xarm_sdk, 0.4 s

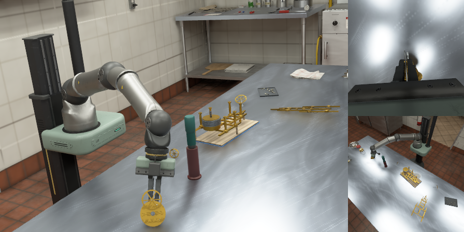R 678 -391 806, 1 -31 -95, 88 45 -14, 6. Base. Camera 1371 -1309 1443, -52 80 -32, 85 51 -9
arm.set_servo_cartesian([677.8, -390.8, 806.2, -171.6, 15.9, 119.4])
arm.set_gripper_position(50)
base.move(0.0, 0.0, 0.0)

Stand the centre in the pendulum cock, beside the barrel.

arm.set_servo_cartesian([676.9, -390.9, 811.2, -171.1, 15.8, 120.0])
arm.set_gripper_position(44)
base.move(0.0, 0.2, 0.0)
